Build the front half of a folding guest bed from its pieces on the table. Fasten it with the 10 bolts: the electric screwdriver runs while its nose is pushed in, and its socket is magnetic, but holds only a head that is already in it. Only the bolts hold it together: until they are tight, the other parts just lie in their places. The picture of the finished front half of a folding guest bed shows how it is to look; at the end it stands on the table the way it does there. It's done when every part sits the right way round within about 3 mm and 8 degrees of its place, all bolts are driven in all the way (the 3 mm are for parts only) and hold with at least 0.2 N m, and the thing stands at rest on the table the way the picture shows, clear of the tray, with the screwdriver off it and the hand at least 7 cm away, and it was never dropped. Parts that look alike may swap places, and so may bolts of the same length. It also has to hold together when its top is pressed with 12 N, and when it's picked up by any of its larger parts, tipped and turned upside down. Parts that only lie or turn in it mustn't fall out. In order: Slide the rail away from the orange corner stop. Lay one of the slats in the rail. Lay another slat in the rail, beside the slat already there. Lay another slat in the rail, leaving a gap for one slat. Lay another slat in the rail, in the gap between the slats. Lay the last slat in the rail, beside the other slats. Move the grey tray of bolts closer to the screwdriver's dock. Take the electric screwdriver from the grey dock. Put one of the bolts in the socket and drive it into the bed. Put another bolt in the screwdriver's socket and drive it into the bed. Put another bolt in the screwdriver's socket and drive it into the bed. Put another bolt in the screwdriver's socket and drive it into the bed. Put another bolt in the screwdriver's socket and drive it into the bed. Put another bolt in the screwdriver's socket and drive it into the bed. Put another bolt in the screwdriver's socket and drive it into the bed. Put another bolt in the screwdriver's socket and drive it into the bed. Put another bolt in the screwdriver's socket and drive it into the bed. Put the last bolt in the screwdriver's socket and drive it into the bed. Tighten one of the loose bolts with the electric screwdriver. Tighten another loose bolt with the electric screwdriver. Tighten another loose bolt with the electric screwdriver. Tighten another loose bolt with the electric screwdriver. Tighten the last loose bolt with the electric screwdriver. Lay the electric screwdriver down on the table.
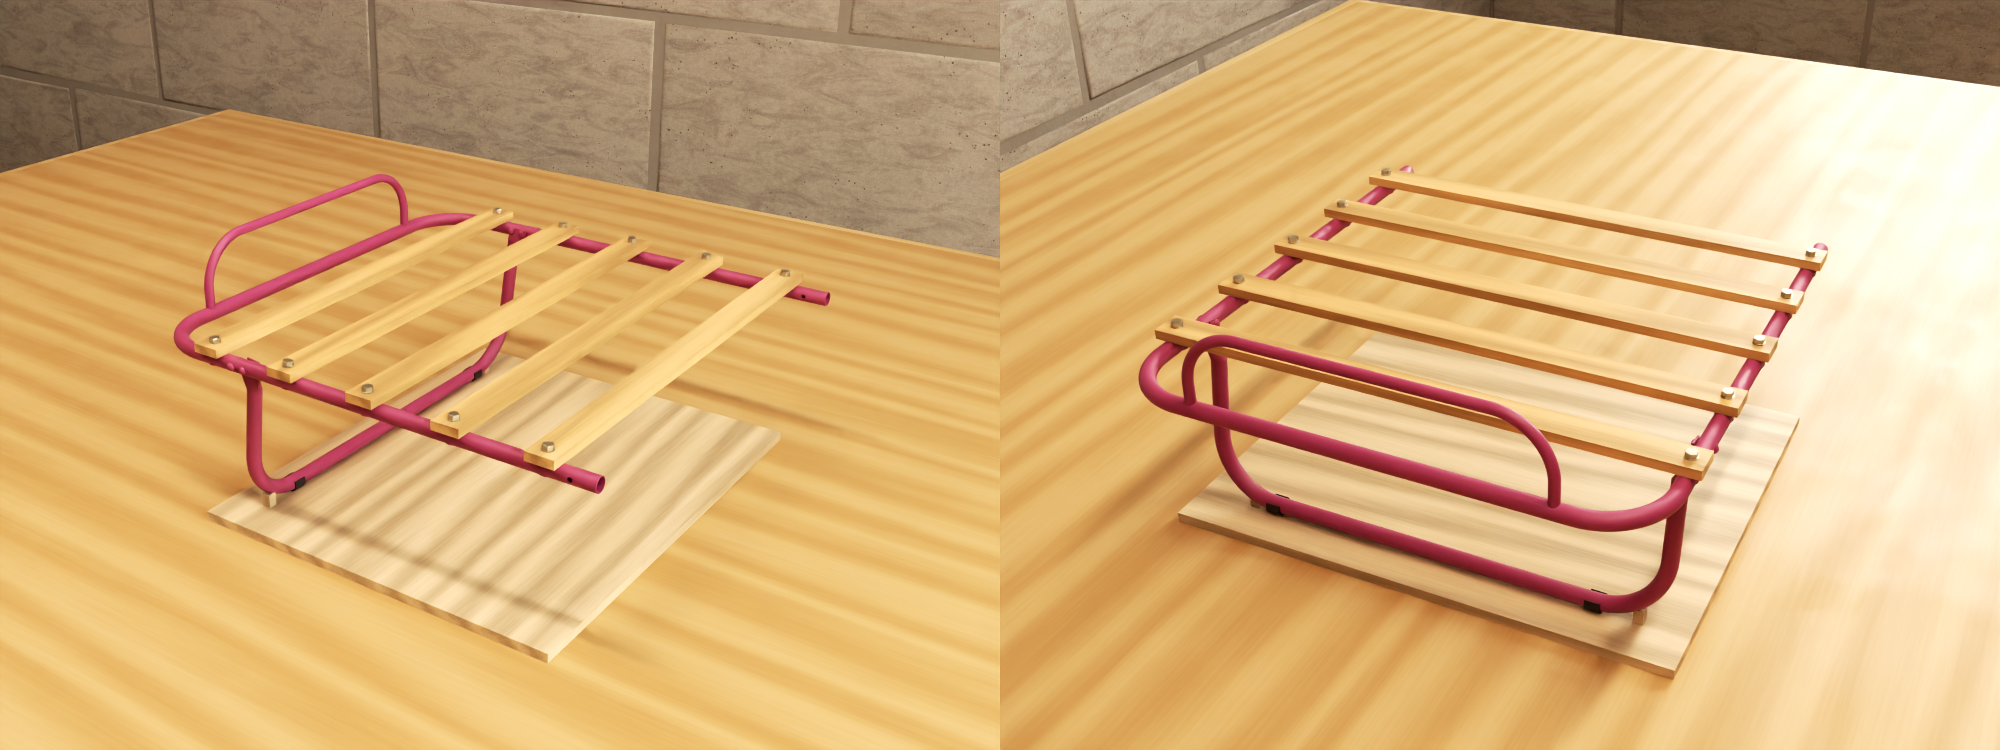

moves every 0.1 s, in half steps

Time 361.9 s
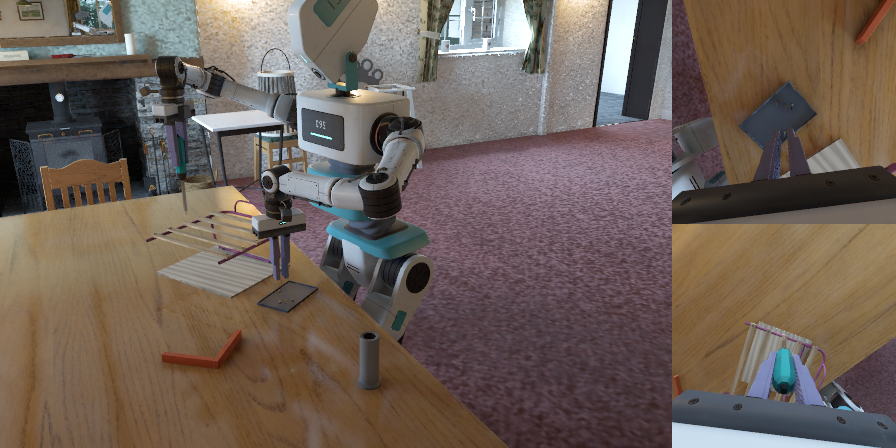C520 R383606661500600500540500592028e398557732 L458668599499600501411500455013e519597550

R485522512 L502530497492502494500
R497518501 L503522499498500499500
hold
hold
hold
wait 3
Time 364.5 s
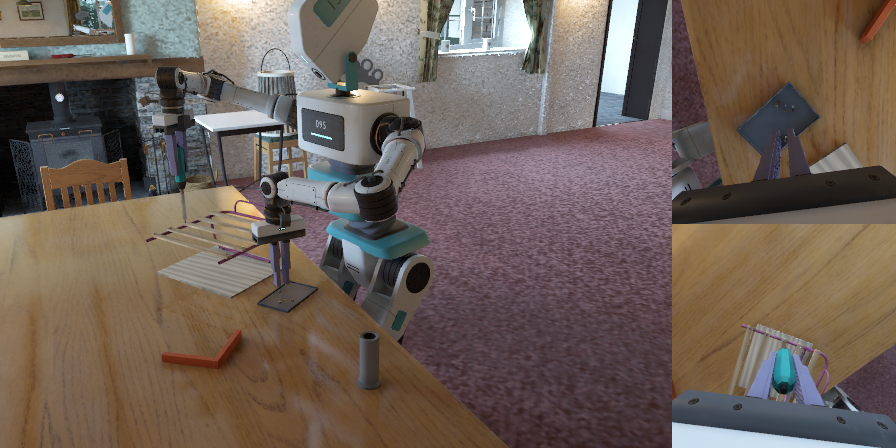C520 R383613661499600500540500592028e397560734 L459672599500600500411500455013e517599552

R502502501
hold
hold
hold
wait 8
R500504500 L498510503
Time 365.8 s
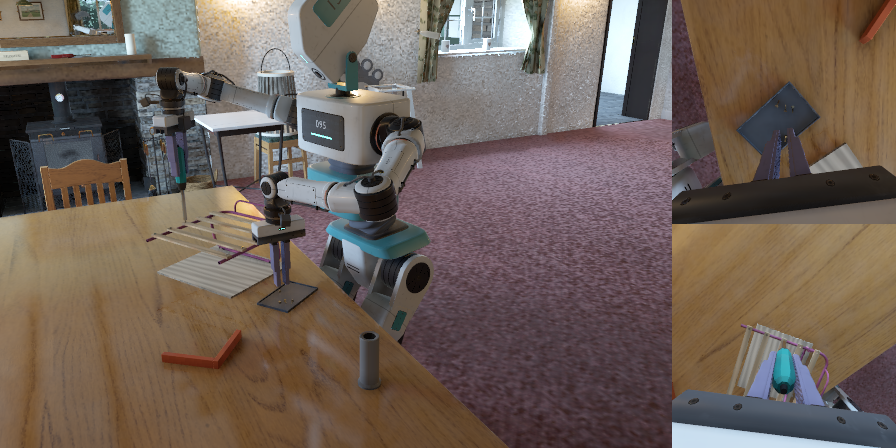C520 R383613661499600500540500592028e397561734 L459672599500600500411500455013e517599552

R498508499 L496524507500498500500
R497506498 L496528507
R495502497 L497524505
R498502496 L498520503
R505504496 L499518502500500500487
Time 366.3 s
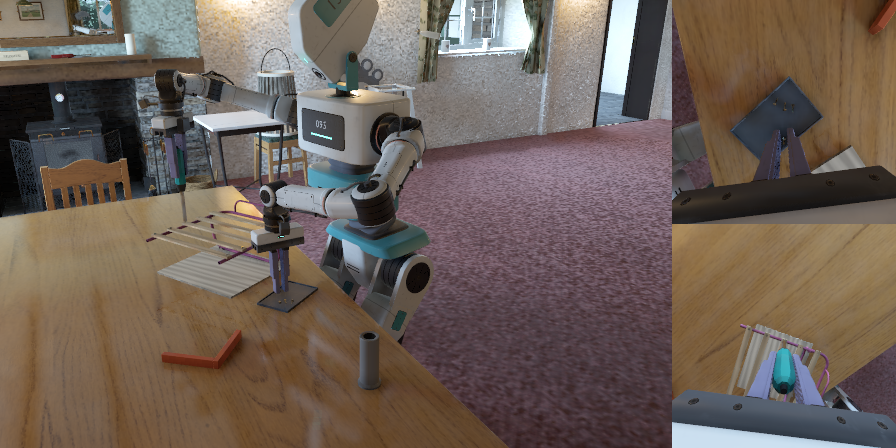C520 R383614661500600501540499592028e397561733 L458678600500600500411500455013e516602553

R506504502 L500512500
R503502507
R497502505
R493504500
R496502495
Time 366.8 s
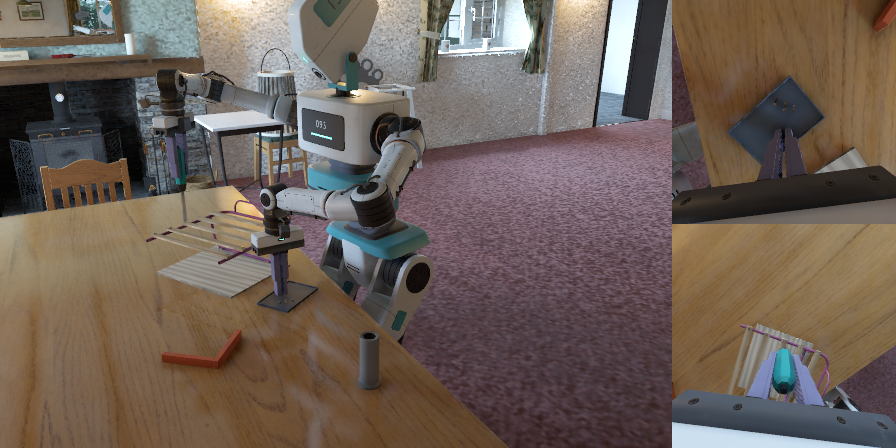C520 R383614661500600500540500592028e397561734 L458680600500600500411500455006e516603553

R503502492
R507502497 L499498497500504500500
R507502504 L502498494500510500500
R501502506 L504500491500516500500
R495502504 L504500491500516500500
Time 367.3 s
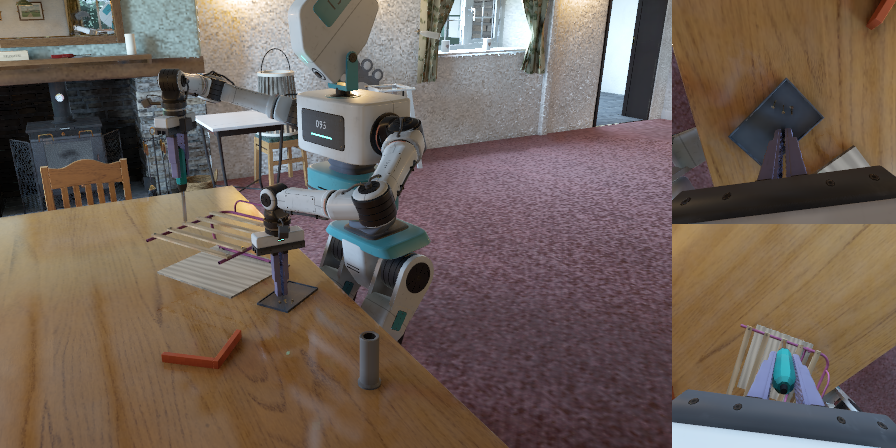C520 R384614661499600499540501592028e397561735 L458680599500600500408500461006e517602553

R497502498 L503500492500516500500
R499502494 L502500494500516500500
R503502495 L502500494500516500500
R504502501 L503500492500516500500
L503500492500516500500
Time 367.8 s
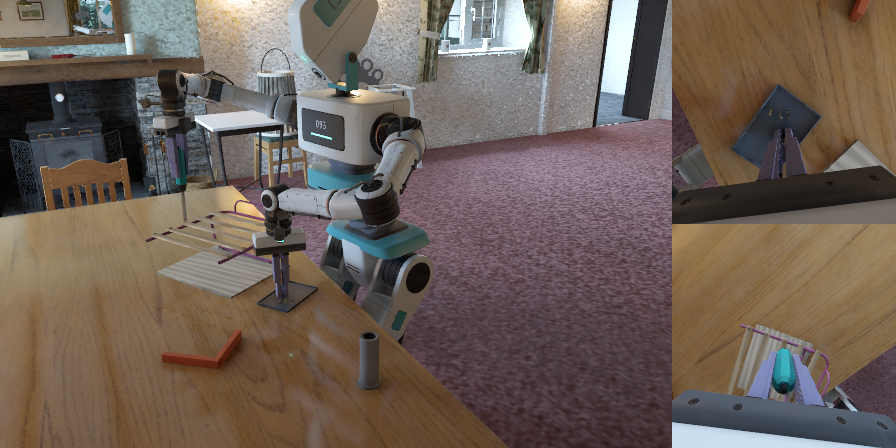C520 R384614661499600500540500592028e397561734 L459680597500600499403500476006e518601552

R499500502 L502500494500514500514
L502500497500508500506
L501500498
hold
hold
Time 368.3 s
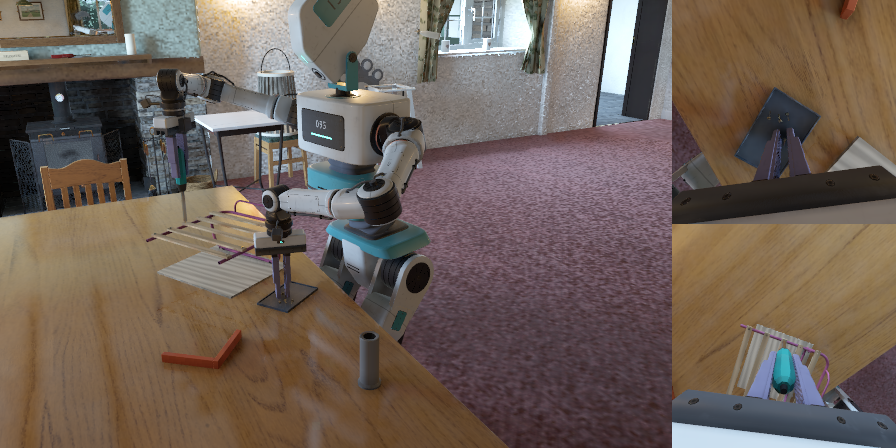C520 R383614661499600500540500592028e397561734 L459680596500600499402500482012e519601551

hold
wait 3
L500488500500496500500
L499474502500490500500
L499476504500472500500
L499488504500454500500
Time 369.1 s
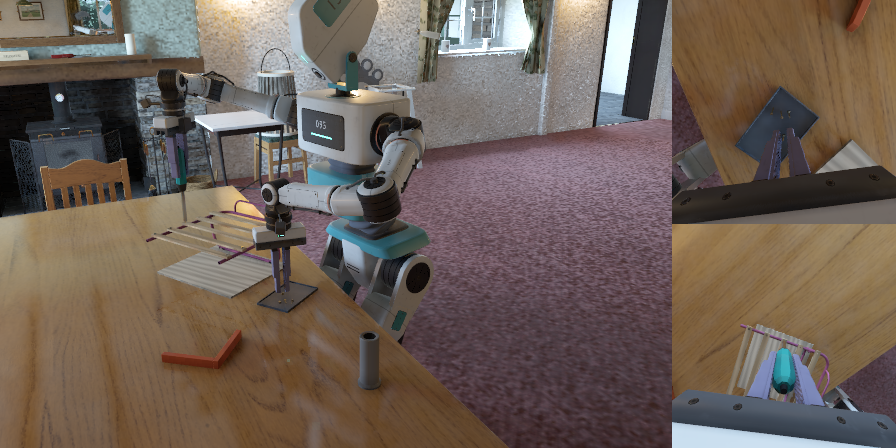C520 R383614661499600500540500592028e397561734 L459675596500600499406500467012e519599551

L501498506500442500500
L501498506500434500500
L501498506500432500500
L501498506500434500500e497504501
Re503494499 L500498507500434500500
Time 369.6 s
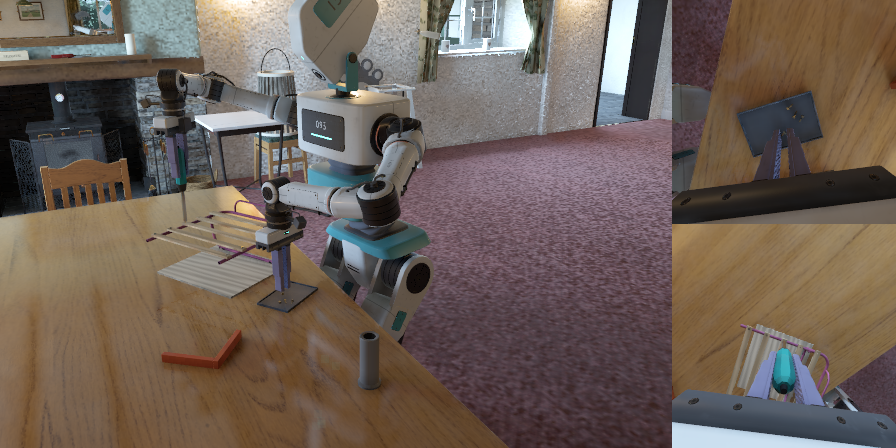C520 R383614661499600500540500592028e397562734 L459675598500600500443500418012e519602552

L498496506500434500503
L498498506500434500500
L501500506500432500500
L501498506500432500500
L501496506500434500496
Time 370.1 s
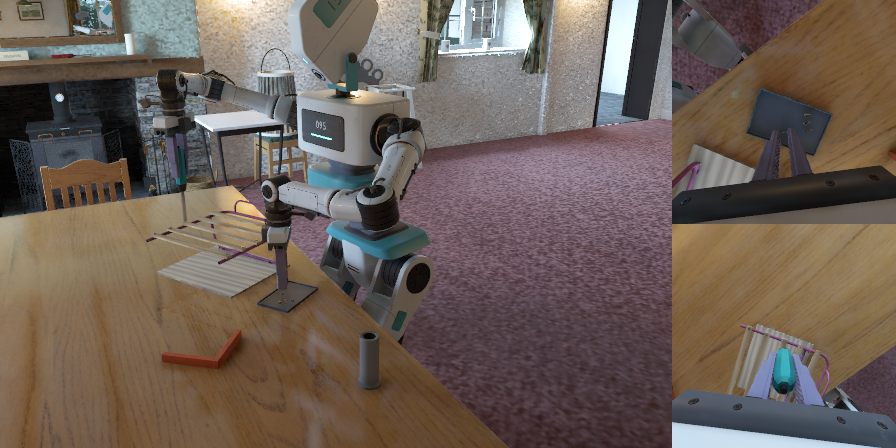C520 R383614661499600500540500592028e397561734 L460674599501600500504500400015e518604552

L501496506500434500500
L499498504500434500495
L499500504500432500500
L499498504500432500500
L501498506500434500500
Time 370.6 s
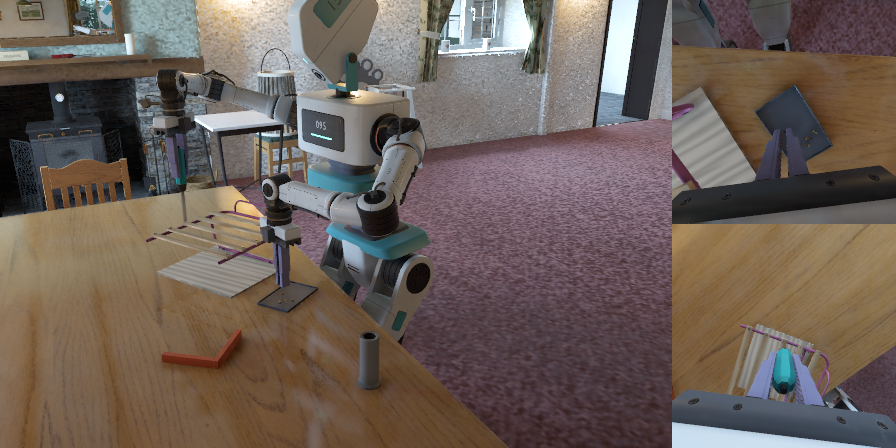C520 R383614661499600500540500592028e397561734 L460673601500600501563500422010e518608554

L500498507500434500500
L500498507498434499500
L500498507498434499500
L499496504500438500500
L501498503500444500500
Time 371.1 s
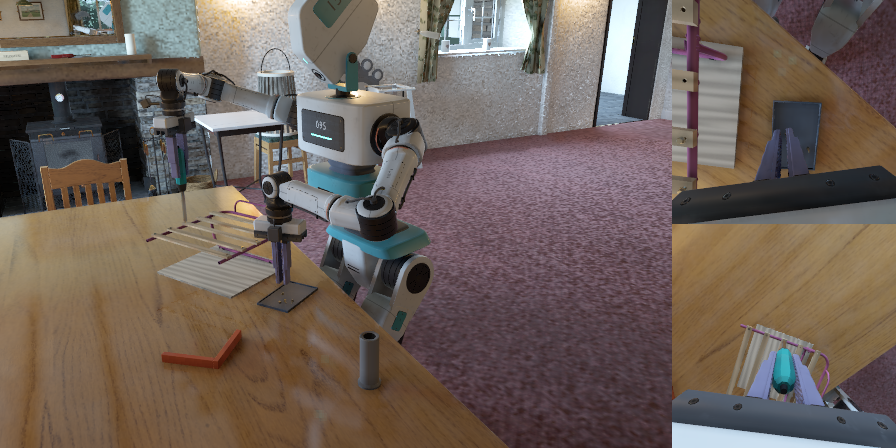C520 R383614661499600500540500592028e397561734 L460673602500600500596500473010e518611555

L501498503500456500500e501502503
L501498503500472500500
L501500503500486500500
hold
hold
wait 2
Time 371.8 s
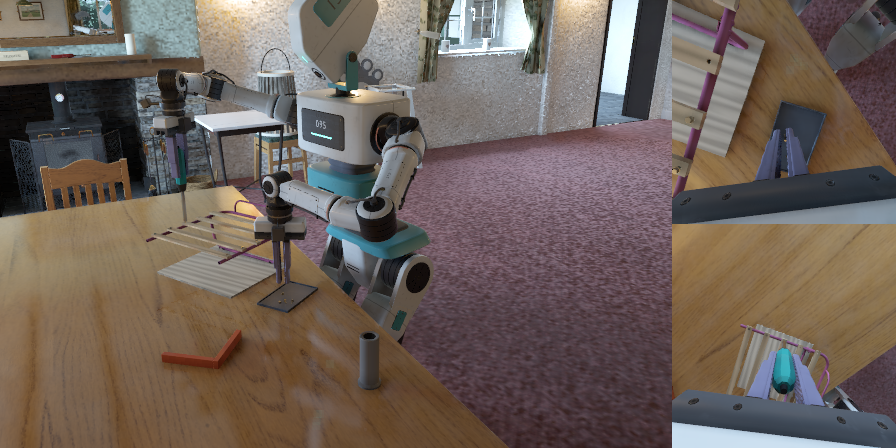C520 R383614661499600500540500592028e397560734 L460673603500600501600500492010e518612556

R500502500
R500508500
R500512500
hold
R500508500
R500510500
